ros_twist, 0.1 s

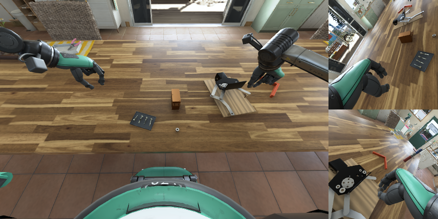R 497 -405 154, 0 0 -100, 38 -92 0, 10, tips 15 33 124, 23 59 125, 6 58 125, -10 42 59, -22 40 53. L 468 270 192, 0 0 -100, -71 71 0, 23, tips 15 -28 125, 23 -66 126, 7 -66 126, -10 -41 65, -22 -39 59. Base. Head -1 49. Camera 137 -1 506, 54 -1 -84, -1 -100 0

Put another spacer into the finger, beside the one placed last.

right_twist: {linear: {x: 0.225, y: -0.048, z: -0.006}, angular: {x: -0.02, y: 0.00, z: 0.24}}
right_gripper: {position: 0.000}
right_thumb: {thumb_x: 0.000, thumb_y: 0.000, thumb_z: 0.000}
right_index: {index_x: 0.000, index_y: 0.000, index_z: 0.000}
right_middle: {middle_x: 0.000, middle_y: 0.000, middle_z: 0.000}
right_ring: {ring_x: 0.000, ring_y: 0.000, ring_z: 0.000}
right_little: {little_x: 0.000, little_y: 0.000, little_z: 0.000}
left_twist: {linear: {x: 0.000, y: 0.000, z: 0.000}, angular: {x: 0.00, y: 0.00, z: 0.00}}
left_gripper: {position: 0.024}
left_thumb: {thumb_x: 0.000, thumb_y: 0.000, thumb_z: 0.000}
left_index: {index_x: 0.000, index_y: 0.000, index_z: 0.000}
left_middle: {middle_x: 0.000, middle_y: 0.000, middle_z: 0.000}
left_ring: {ring_x: 0.000, ring_y: 0.000, ring_z: 0.000}
left_little: {little_x: 0.000, little_y: 0.000, little_z: 0.000}
cmd_vel: {linear: {x: 0.000, y: 0.000}, angular: {z: 0.00}}
head: {pan: 0.00, tilt: 0.00}
